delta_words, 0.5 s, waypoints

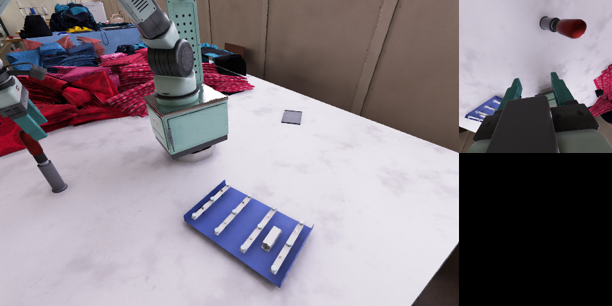R -511 275 526, 6 97 21, -50 -15 85, 62. Camera 553, -2 58 82, 100 3 0

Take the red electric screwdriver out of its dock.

R left 94 down 11 away 51 tipnear 10 cw 3 tipleft 3
